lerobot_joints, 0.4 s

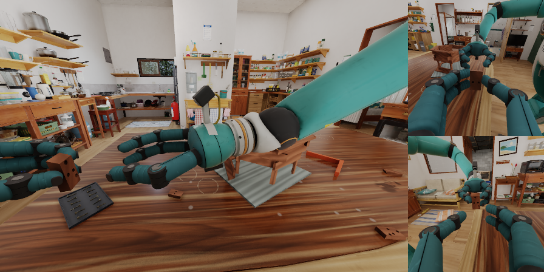R joints 91 48 -109 102 -139 -38 -56, 372 78 225, -17 98 -12, 98 17 0, 34, tips 0 -26 146, 12 25 147, -12 25 147. L joints 51 89 -77 119 17 38 135, 358 157 225, 19 -97 -14, -98 -19 0, 17, tips 0 17 145, 12 -17 146, -12 -17 146. Torso joints 484. Base. Head -5 20. Camera 201 -9 321, 93 -9 -34, -9 -100 0
{"right_j1.pos": 91.2, "right_j2.pos": 47.6, "right_j3.pos": -109.3, "right_j4.pos": 102.3, "right_j5.pos": -139.3, "right_j6.pos": -37.9, "right_j7.pos": -56.2, "right_grip.pos": 27, "right_thumb_x.pos": 0.0, "right_thumb_y.pos": -26.0, "right_thumb_z.pos": 145.9, "right_index_x.pos": 11.5, "right_index_y.pos": 25.3, "right_index_z.pos": 147.0, "right_middle_x.pos": -11.5, "right_middle_y.pos": 25.1, "right_middle_z.pos": 147.1, "left_j1.pos": 51.4, "left_j2.pos": 88.8, "left_j3.pos": -77.4, "left_j4.pos": 118.8, "left_j5.pos": 17.2, "left_j6.pos": 38.4, "left_j7.pos": 135.0, "left_grip.pos": 13, "left_thumb_x.pos": 0.0, "left_thumb_y.pos": 17.1, "left_thumb_z.pos": 144.8, "left_index_x.pos": 11.5, "left_index_y.pos": -16.6, "left_index_z.pos": 146.1, "left_middle_x.pos": -11.5, "left_middle_y.pos": -16.8, "left_middle_z.pos": 146.3, "t1.pos": 484.2, "forward.pos": 0.0, "left.pos": 0.0, "turn_left.pos": 0.0, "pan.pos": -5.4, "tilt.pos": 20.1}

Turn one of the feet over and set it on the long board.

{"right_j1.pos": 91.8, "right_j2.pos": 48.0, "right_j3.pos": -109.2, "right_j4.pos": 102.8, "right_j5.pos": -139.3, "right_j6.pos": -37.9, "right_j7.pos": -55.7, "right_grip.pos": 27, "right_thumb_x.pos": 0.0, "right_thumb_y.pos": -26.1, "right_thumb_z.pos": 145.8, "right_index_x.pos": 11.5, "right_index_y.pos": 25.4, "right_index_z.pos": 147.0, "right_middle_x.pos": -11.5, "right_middle_y.pos": 25.3, "right_middle_z.pos": 147.0, "left_j1.pos": 51.7, "left_j2.pos": 89.5, "left_j3.pos": -77.1, "left_j4.pos": 119.4, "left_j5.pos": 17.5, "left_j6.pos": 38.5, "left_j7.pos": 135.4, "left_grip.pos": 2, "left_thumb_x.pos": 0.0, "left_thumb_y.pos": 8.8, "left_thumb_z.pos": 141.7, "left_index_x.pos": 11.5, "left_index_y.pos": -9.8, "left_index_z.pos": 143.4, "left_middle_x.pos": -11.5, "left_middle_y.pos": -9.0, "left_middle_z.pos": 143.5, "t1.pos": 484.1, "forward.pos": 0.1, "left.pos": 0.0, "turn_left.pos": 0.0, "pan.pos": -5.4, "tilt.pos": 20.1}
